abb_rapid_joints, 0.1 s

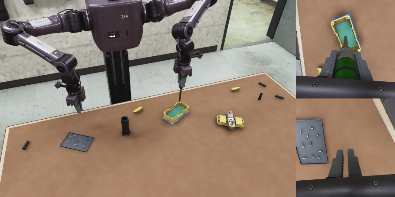R joints 110 66 -127 121 -70 -2 82, 383 -290 885, 0 0 -100, -87 50 0, 8. L joints 126 48 -128 111 -73 18 59, 455 244 989, -1 0 -100, 100 1 -1, 30. Torso joints 730. Base. Camera 1356 -212 1736, -73 22 -65, 30 95 -1
T_ROB_R: MoveAbsJ [110.2,66.1,-126.6,120.8,-70.3,-2.0,81.6], vmax, fine, tool0;
T_ROB_R: g_MoveTo 7.9;
T_ROB_L: MoveAbsJ [126.2,47.8,-128.0,111.0,-72.6,18.4,58.6], vmax, fine, tool0;
T_ROB_L: g_MoveTo 29.8;
Set_torso [729.8];
Set_base [0.0,0.0,0.0];

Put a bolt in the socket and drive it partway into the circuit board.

T_ROB_R: MoveAbsJ [109.2,66.1,-126.7,118.2,-69.1,-2.3,80.8], vmax, fine, tool0;
T_ROB_R: g_MoveTo 8.9;
T_ROB_L: MoveAbsJ [126.2,47.7,-127.9,111.1,-72.7,18.3,58.7], vmax, fine, tool0;
T_ROB_L: g_MoveTo 0.0;
